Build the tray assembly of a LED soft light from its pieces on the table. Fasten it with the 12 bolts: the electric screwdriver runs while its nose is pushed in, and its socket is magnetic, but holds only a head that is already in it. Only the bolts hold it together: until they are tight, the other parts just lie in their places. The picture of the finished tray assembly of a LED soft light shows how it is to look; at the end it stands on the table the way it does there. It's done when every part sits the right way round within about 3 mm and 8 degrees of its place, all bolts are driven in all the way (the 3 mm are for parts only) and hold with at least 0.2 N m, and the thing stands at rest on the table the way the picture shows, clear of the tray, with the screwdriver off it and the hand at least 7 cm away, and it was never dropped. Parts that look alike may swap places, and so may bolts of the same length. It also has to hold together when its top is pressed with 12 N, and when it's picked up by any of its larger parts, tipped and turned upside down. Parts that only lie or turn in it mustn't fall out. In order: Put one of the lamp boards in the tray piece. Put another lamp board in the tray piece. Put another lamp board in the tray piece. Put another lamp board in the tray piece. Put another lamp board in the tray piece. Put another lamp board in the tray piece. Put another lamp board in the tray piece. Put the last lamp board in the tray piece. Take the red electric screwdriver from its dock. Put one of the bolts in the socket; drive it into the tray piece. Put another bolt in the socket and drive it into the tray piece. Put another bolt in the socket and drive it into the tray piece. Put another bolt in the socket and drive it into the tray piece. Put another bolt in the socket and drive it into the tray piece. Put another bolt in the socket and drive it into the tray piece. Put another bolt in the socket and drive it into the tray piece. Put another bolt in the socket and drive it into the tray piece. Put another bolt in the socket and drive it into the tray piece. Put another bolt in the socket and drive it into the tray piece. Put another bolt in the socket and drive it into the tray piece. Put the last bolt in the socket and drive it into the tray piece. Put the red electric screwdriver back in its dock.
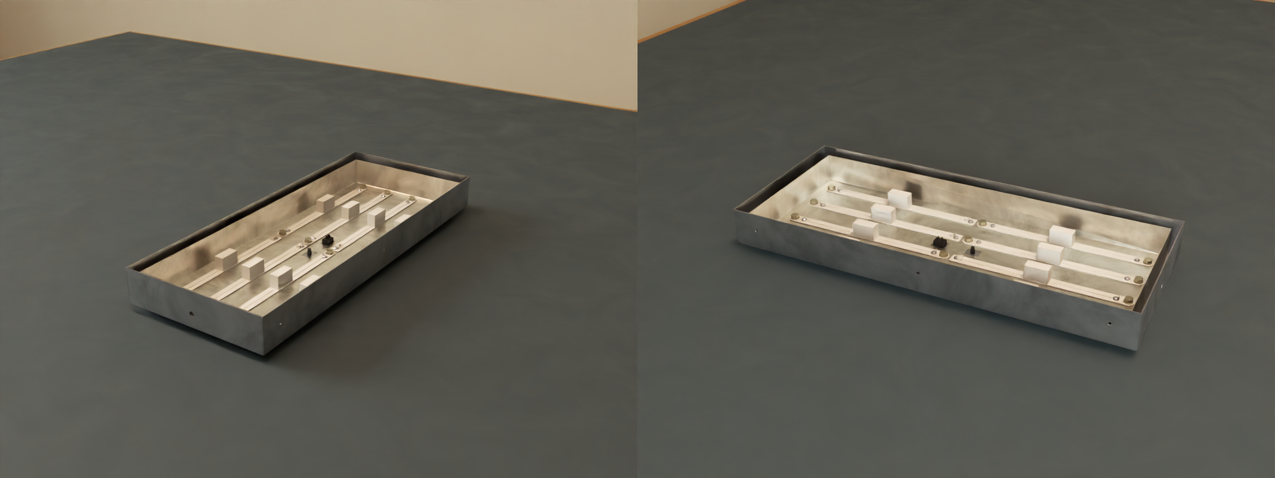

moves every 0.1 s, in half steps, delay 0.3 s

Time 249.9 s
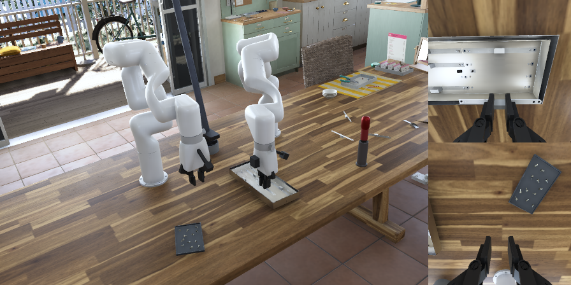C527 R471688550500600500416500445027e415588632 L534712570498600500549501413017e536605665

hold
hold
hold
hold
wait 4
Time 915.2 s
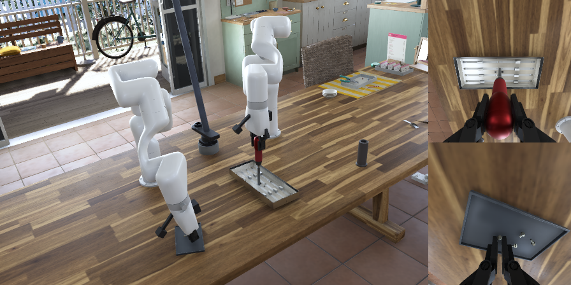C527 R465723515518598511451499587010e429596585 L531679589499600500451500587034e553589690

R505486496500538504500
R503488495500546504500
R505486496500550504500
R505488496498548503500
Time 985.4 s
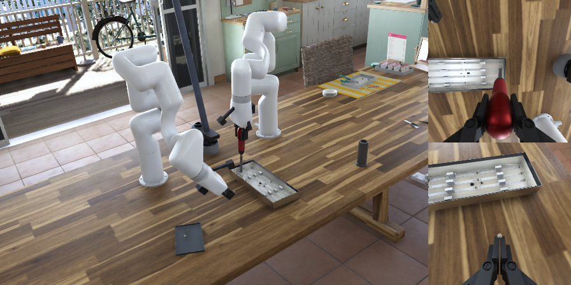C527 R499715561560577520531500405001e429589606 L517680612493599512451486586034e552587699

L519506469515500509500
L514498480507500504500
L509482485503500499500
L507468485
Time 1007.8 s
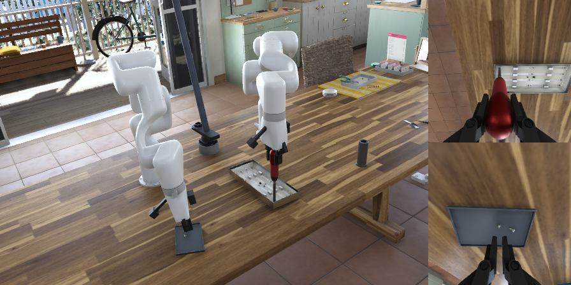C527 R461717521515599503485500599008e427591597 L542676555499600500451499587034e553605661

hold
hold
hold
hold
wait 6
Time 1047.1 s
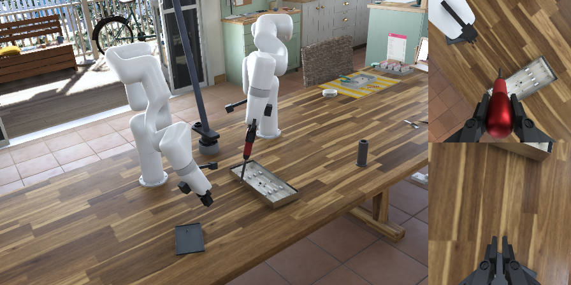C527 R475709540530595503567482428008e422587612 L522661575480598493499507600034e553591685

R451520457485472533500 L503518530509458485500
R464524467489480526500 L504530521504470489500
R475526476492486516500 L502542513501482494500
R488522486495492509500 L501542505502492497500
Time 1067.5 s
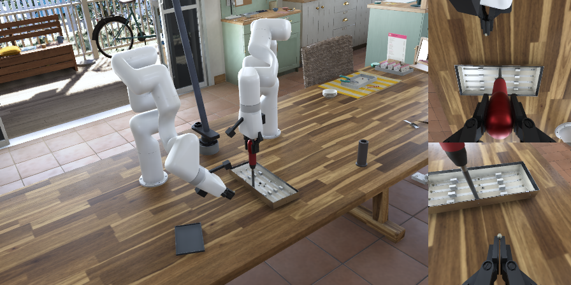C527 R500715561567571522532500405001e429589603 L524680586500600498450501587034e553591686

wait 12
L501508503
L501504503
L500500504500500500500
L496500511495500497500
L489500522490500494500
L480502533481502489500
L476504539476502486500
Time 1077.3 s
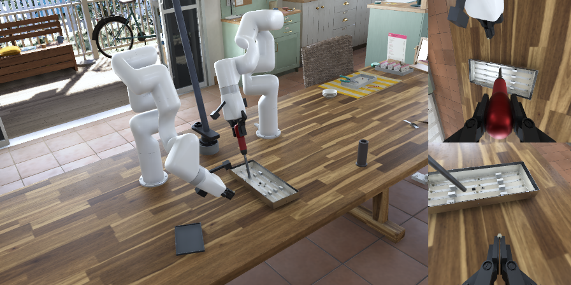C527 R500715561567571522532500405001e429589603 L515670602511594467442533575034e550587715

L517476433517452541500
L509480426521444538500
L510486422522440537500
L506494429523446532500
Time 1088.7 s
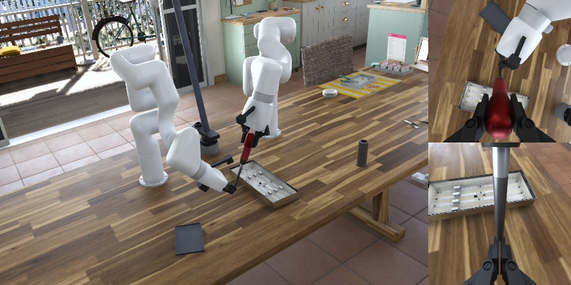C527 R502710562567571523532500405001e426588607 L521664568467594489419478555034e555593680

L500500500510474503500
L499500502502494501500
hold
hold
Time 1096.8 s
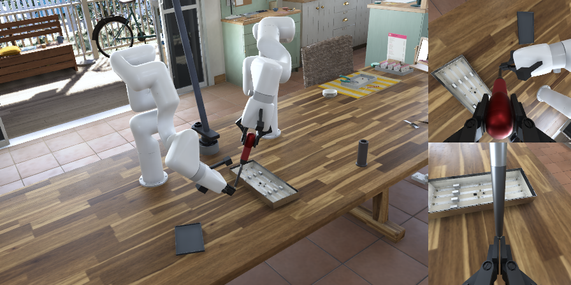C527 R501710562567570522531500405001e426588607 L521664568467594489405467503034e555593680

hold
R500498500
R500498500
hold
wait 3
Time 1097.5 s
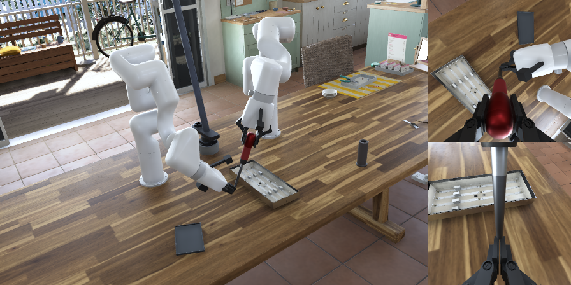C527 R501709562567571522532500405001e426588608 L521664568467594489405467503034e555593681

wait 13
L500500500498506499500
L498498499494518499500
L497498498486538496500
L497500498476564493500
L498500499473580491500
L500500500471584490500
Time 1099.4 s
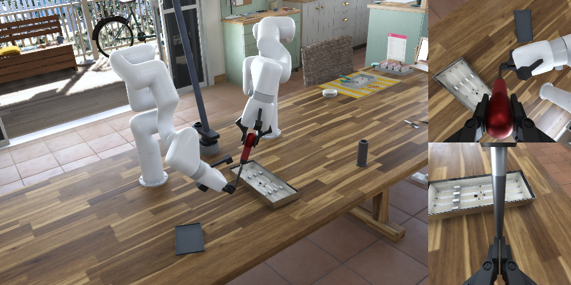C527 R501709562567570523532500405001e426588608 L521664568467594489407470519034e555593680

L498500499469588489500
L497500501468588490500
L498500499470588491500
L497500501468588490500
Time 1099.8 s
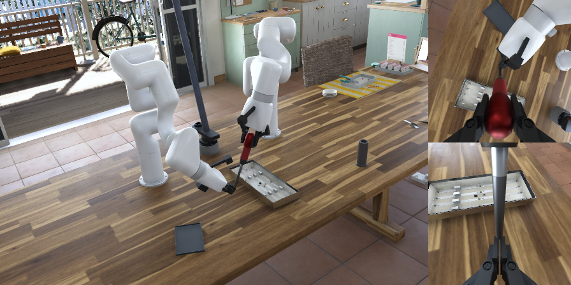C527 R501709562567571522531500405001e426588608 L520664568468594489436487575034e556593680

L496500500469588489500
L497500501469586489500
L500500500476570493500
L500500500488538497500
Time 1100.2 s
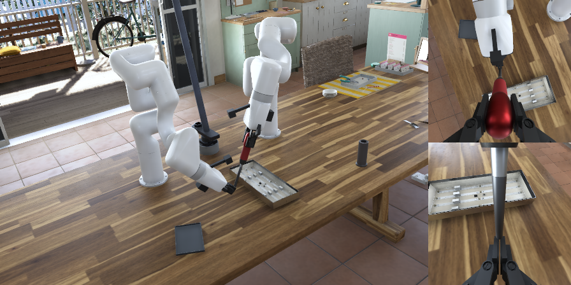C527 R501710562567571522531500405001e426588608 L520664568468594488497511599034e557593680

hold
hold
L500500500
hold
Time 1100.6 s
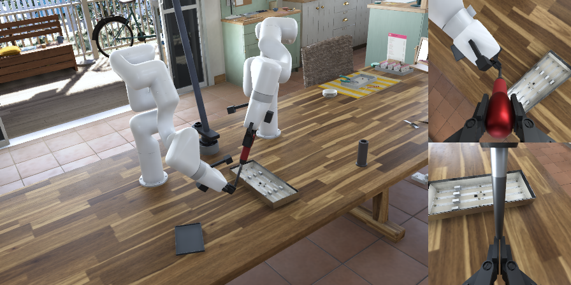C527 R501710562567571523532500405001e426588608 L520664568468594489529521593034e557593680

hold
Le508500498
hold
hold
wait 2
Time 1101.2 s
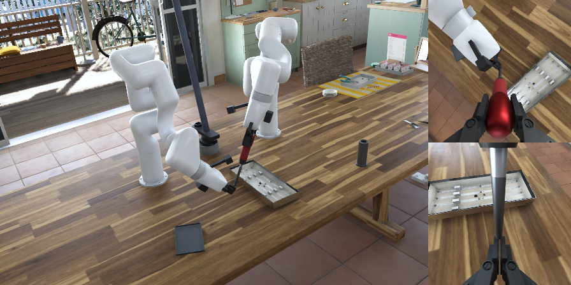C527 R501709562567571522532500405001e426588608 L520664568468594489529521593034e558593680

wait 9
L498500499503490502500
L498500499508478502500
L498498499515454507500
L500500500523430509500
L501500498529416510500
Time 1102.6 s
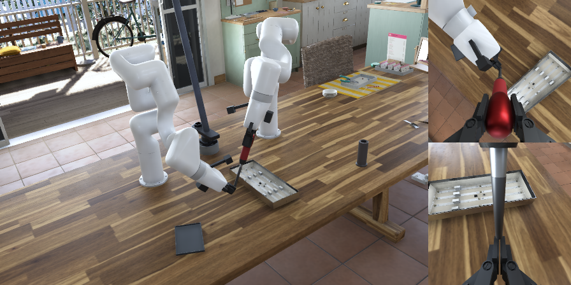C527 R501709562567571522532500405001e426588608 L520664568468594489523519595034e558593680

L501500498531414511500
L500500500531414511500
L500500500529414510500
L500500500529414510500
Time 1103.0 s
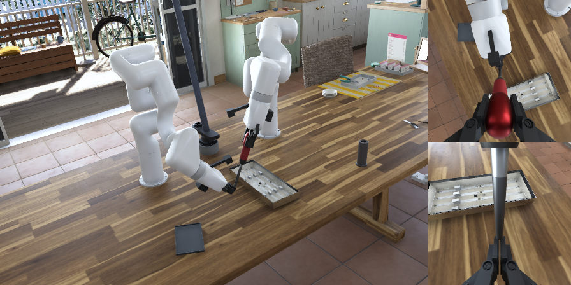C527 R501709562567571522532500405001e426588608 L520664568468594489470501595034e557593680

L502502501529412510500
L502502501529412510500
L500500500529414510500
L500500500521438508500
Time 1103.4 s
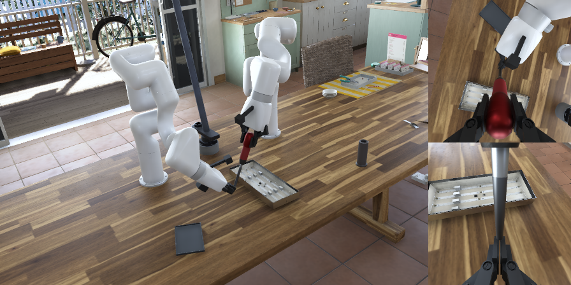C527 R501709562567570522531500405001e426588608 L520664568468594489419479555034e556593680

L500500500509474505500
L500500500502494501500
hold
hold
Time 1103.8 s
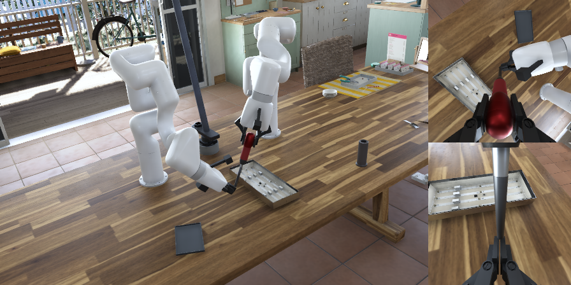C527 R501709562567571522532500405001e426588608 L520664568468594489405468504034e556593680

L500500500
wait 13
R500500500
R498506499
R495514497
R490522497
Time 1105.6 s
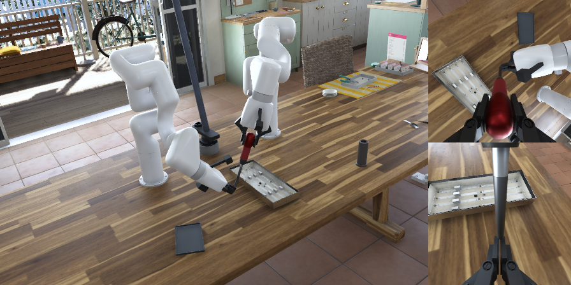C527 R501710562567570522532500405001e426588608 L520664568468594489405468503034e555593680

R489526498
R489524498
R492522498
hold
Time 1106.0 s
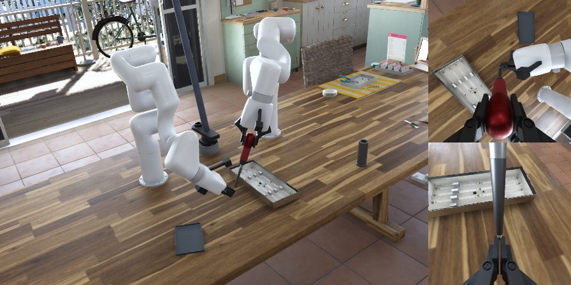C527 R500714561567570523532500405001e428589604 L520664568468594489405469503034e555593680

R500504500
R500500500
hold
hold
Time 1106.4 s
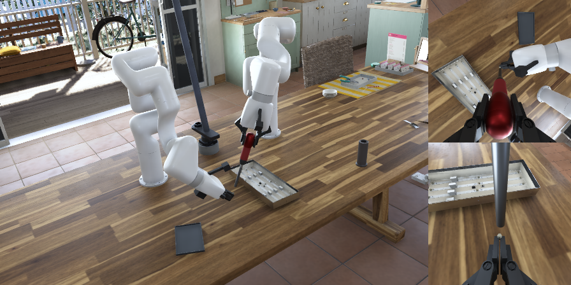C527 R499716561568570523532500405001e429590602 L520664568468594489405469503034e555593680

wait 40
R503492499
R507478500
R511470502
R508476502
R505486503
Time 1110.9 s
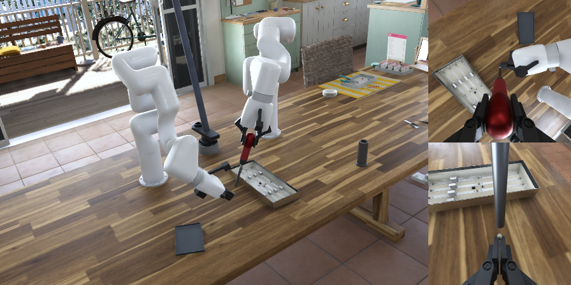C527 R499714561568570522531500405001e428589603 L520664568468594489405469503034e555593680

R504488500
R502492501
R500494500
hold
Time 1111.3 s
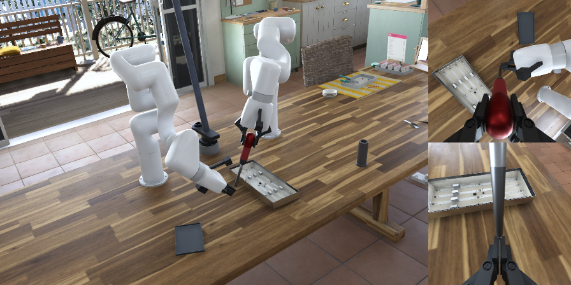C527 R501711561567570522531500405001e427588606 L520664568468594489405469503034e555593680

R500498500
hold
hold
hold
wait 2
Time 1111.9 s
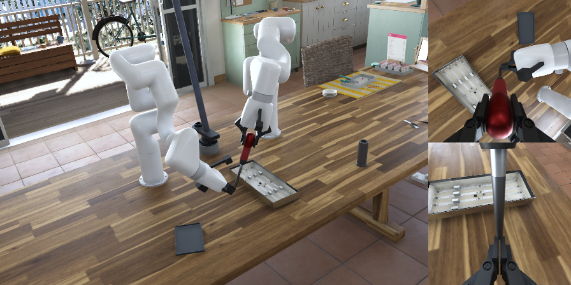C527 R501709561567570523532500405001e426588607 L520664568468594489405469503034e555593680

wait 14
L500498500502496501500
L497498501505486503500
L496500500511468504500
L496502500519442507500
L497502501526422511500
R503498499 L499502502527414514500
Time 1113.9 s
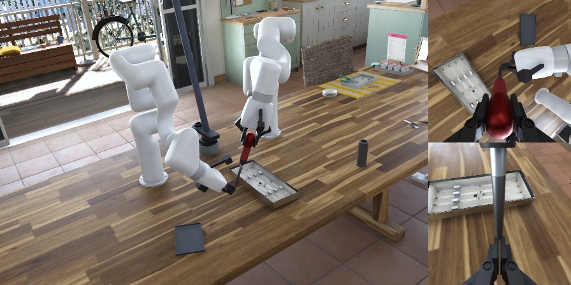C527 R501710561567570523531500405001e426588607 L520664568469594489406467489034e555593680

L499498502528412512500
L497498501529414510500
L497500501529412513500
L499500502529410513500
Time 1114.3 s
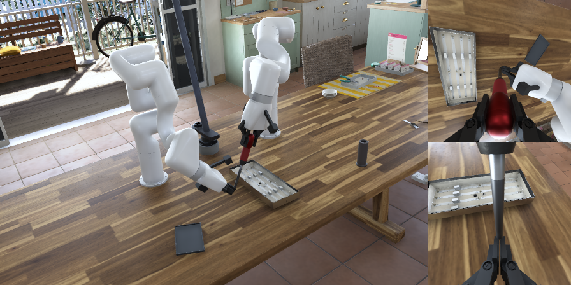C527 R501709561567570523532500405001e426588607 L520664568469594488434470431034e554593680

L497500501528414512500
L495500501529414510500
L498500499526422511500
L500500500514458508500
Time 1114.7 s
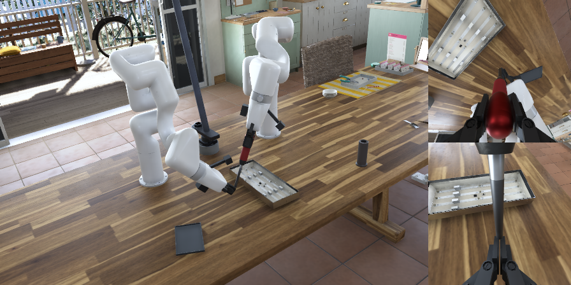C527 R501709561567570523532500405001e426588607 L520664569469594488494486401034e553592681

hold
L497500501500498500500
hold
hold
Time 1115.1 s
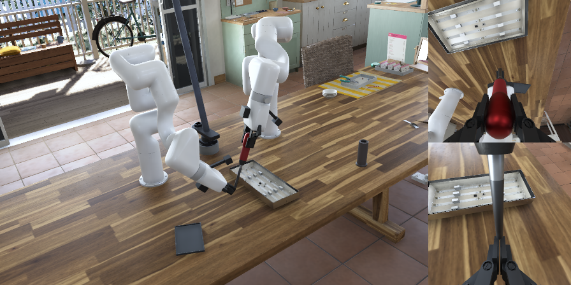C527 R501710561567570523532500405001e426588607 L520664569468594488530498405034e553592681

hold
hold
hold
hold
hold
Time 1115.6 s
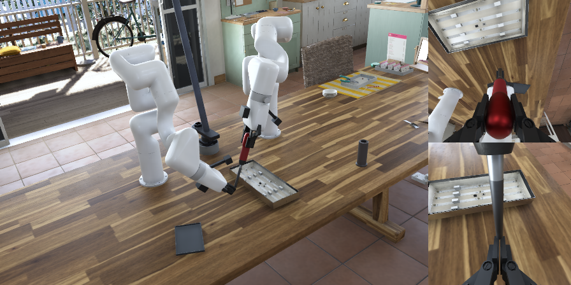C527 R501710561567571522532500405001e426588607 L519664569469594488530498405034e553592681

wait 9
L500500500499502502500
L498500499497512501500
L497500498492526498500
L496498500483552494500
L498498499475576492500
L501500498472586492500
L498500499472586492500
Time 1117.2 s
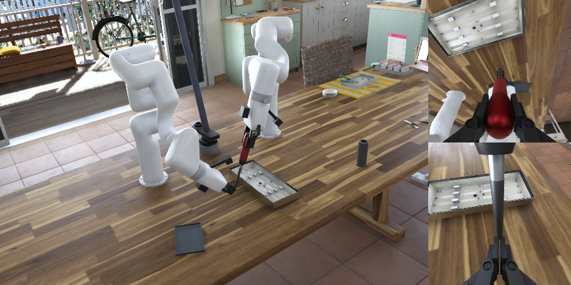C527 R501710561567571522531500405001e426588607 L519664568469595489517493402034e553593681

L498500499471590490500
L498498499471590490500
L499500497473590491500
L499500497472586492500
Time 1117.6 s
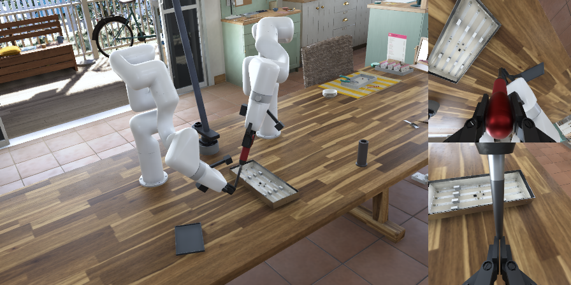C527 R501709561567570522531500405001e426588607 L520664568469595489454475415034e554593680

L497500501471588490500
L497498501473586491500
L498500499483554494500
R500500500 L501500498493522500500
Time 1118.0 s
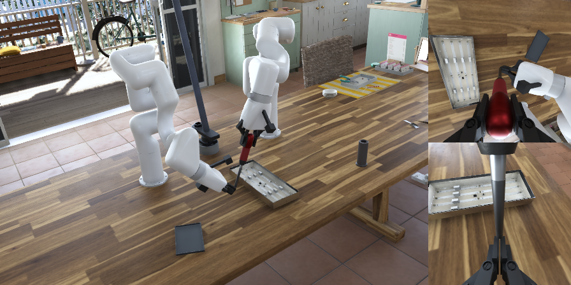C527 R501709561567571522531500405001e426588607 L520664568470595489411468469034e555593680

hold
hold
hold
hold
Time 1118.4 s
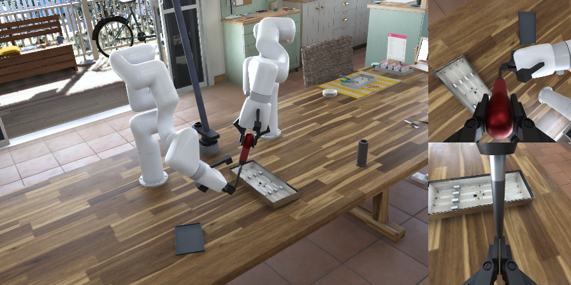C527 R501709561567570522531500405001e426588607 L519664568470595489405470503034e555593679

hold
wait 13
R498504499
R497512498
R492520498
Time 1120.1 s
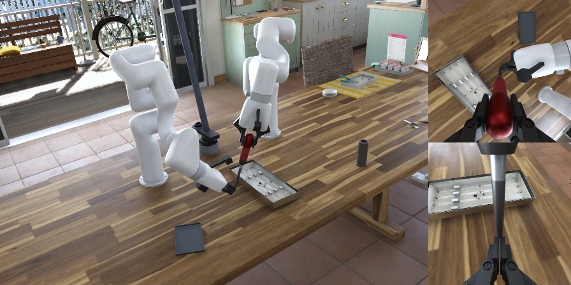C527 R501709561567570522532500405001e426588607 L519664568470595489405470503034e555593679

R489526496 L500494500
R489530496
R491526495
R493518496
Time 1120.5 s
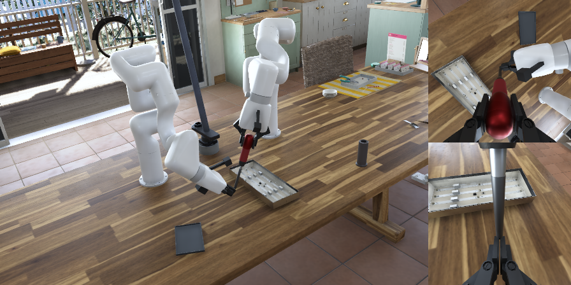C527 R500713561567570523532500405001e428589604 L519664568470595488405470503034e555593680

R497508498
hold
hold
hold
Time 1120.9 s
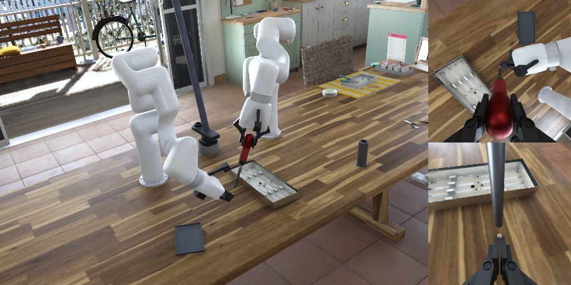C527 R498717560567570523531500405001e429590601 L519664568470595489405470503034e555593679

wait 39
R500498500
R503486502
R508474502
R510474503
R505480503
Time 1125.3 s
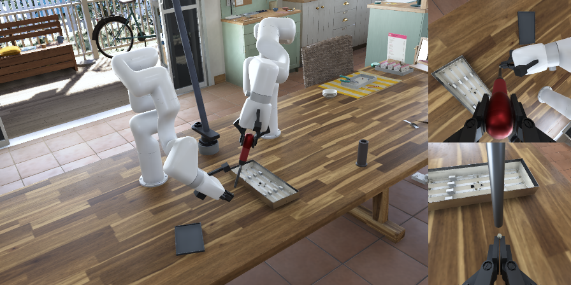C527 R498717560567570523532500405001e429590601 L519664568470595489405470503034e555593679

R503488502
R503490499
R502494501
hold
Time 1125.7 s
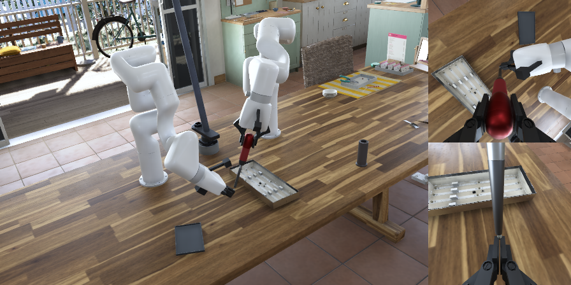C527 R500712561567570522531500405001e427589605 L519664568470595489405470503034e555593679

R502498501
hold
hold
hold
hold
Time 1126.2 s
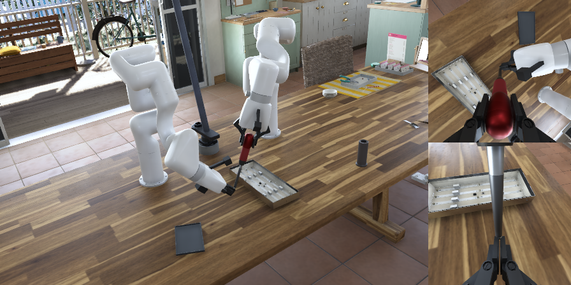C527 R500710561567570523532500405001e427588607 L519664568470595489405470503034e555593679

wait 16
L498498499503490502500
L497500498508476502500
L498500499516450505500
L500500500523426509500
L502500501526416511500
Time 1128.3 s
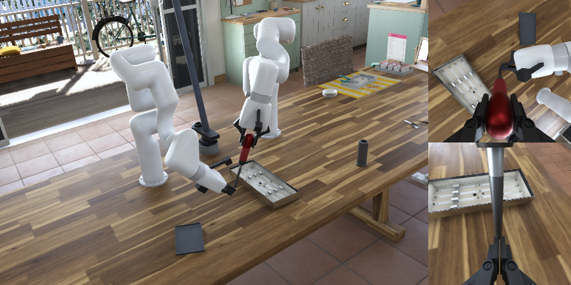C527 R500710561567570522531500405001e426588607 L519664568470595489405469497034e555593679

L499500502528414512500
L499500502528412512500
R500498500 L497500501528412512500
L497500501527412509500
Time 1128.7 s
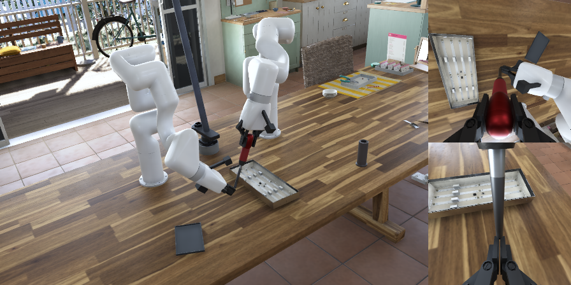C527 R500710561567570523532500405001e427588607 L519664568470595489424469443034e555593679

L497500501527412509500
L500500500528410512500
L502500501526414511500
L500500500517444506500
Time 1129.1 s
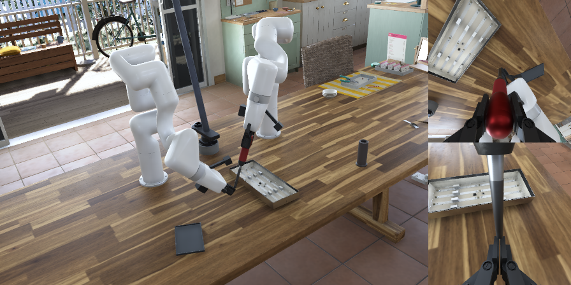C527 R500710561567570523532500405001e426588607 L518665568471595488487484402034e553593680

L498500499506478501500
hold
hold
hold
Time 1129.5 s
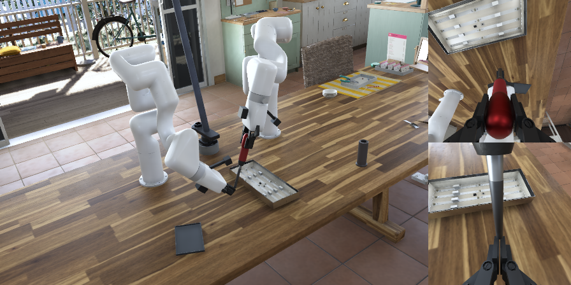C527 R500710561567570523532500405001e426588607 L518665568470595488530498405034e553593680

L500500500
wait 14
L500500500498502499500
L500500500495514497500
L498500499490530497500
L501500498483556494500
L501500498476578490500
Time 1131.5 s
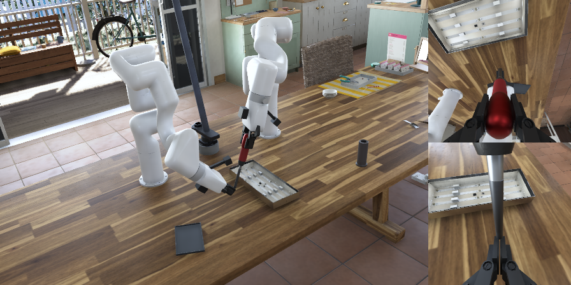C527 R500710561567571522531500405001e426588607 L519665568470595488528497404034e553593680

L498500499471588490500
L498500499471586490500
L501500498471588490500
L499500497471590490500
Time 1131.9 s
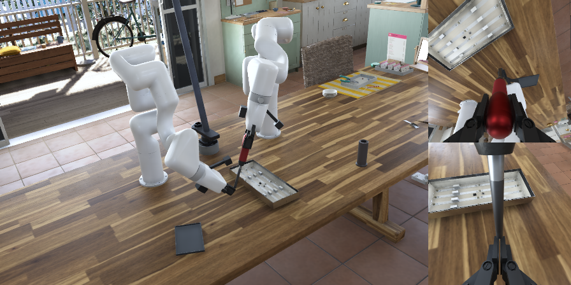C527 R500710561567571522531500405001e426588607 L519665568470595489482483403034e554593680

L499500497471588490500
L498500499470588491500
L498498499470588491500
L498498499472580492500
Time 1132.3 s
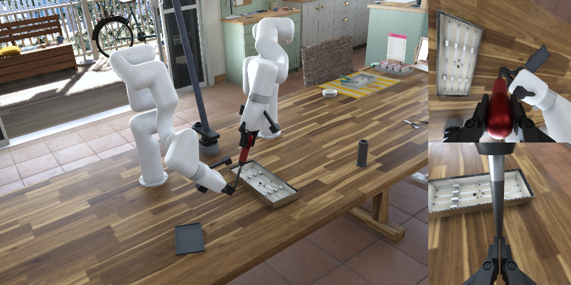C527 R500710561567571522531500405002e426588607 L519665568470595489431471434034e554593679

L498498499484546495500
L498500499494516499500
hold
hold
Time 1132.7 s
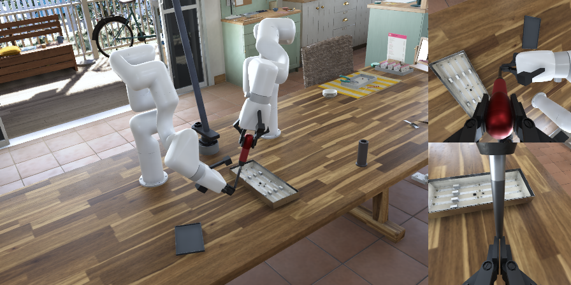C527 R500710561567571522531500405001e426588607 L519665568470595488405470500034e555593679

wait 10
R502500501500500500514
R502500501500500500503
R497498501
R494492499
